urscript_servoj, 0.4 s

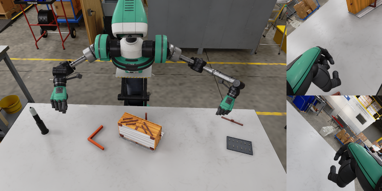R joints 53 59 -18 108 58 -67 11, 608 -311 291, 37 2 -93, 90 25 36, 8, tips 18 31 107, 18 63 108, 7 44 74, -10 40 66, -21 39 60. L joints 3 63 32 69 93 -90 -54, 391 591 87, -11 -18 -98, -88 47 1, 10, tips 18 -29 106, 18 -65 107, 6 -44 74, -10 -40 66, -22 -39 60. Torso joints 205. Base. Camera 1267 144 1053, -72 -4 -69, -5 100 -1
servoj([0.9237, 1.0258, -0.3148, 1.8767, 1.0046, -1.1684, 0.1946]) # right
rq_move(235) # right
set_thumb([0.018, 0.031, 0.107]) # right
set_index([0.018, 0.063, 0.108]) # right
set_middle([0.007, 0.044, 0.074]) # right
set_ring([-0.010, 0.040, 0.066]) # right
set_little([-0.021, 0.039, 0.060]) # right
servoj([0.0450, 1.0935, 0.5523, 1.2032, 1.6184, -1.5695, -0.9477]) # left
rq_move(227) # left
set_thumb([0.018, -0.029, 0.106]) # left
set_index([0.018, -0.065, 0.107]) # left
set_middle([0.006, -0.044, 0.074]) # left
set_ring([-0.010, -0.040, 0.066]) # left
set_little([-0.022, -0.039, 0.060]) # left
set_torso([0.205])
set_base([0.000, 0.000, 0.0000])

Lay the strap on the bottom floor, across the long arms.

servoj([0.9198, 1.0286, -0.3117, 1.8749, 1.0082, -1.1650, 0.1919]) # right
set_middle([0.007, 0.043, 0.074]) # right
servoj([0.0399, 1.0919, 0.5580, 1.2121, 1.6169, -1.5698, -0.9422]) # left
rq_move(228) # left
set_thumb([0.017, -0.029, 0.106]) # left
set_index([0.018, -0.064, 0.107]) # left
set_base([0.000, 0.087, -0.0010])
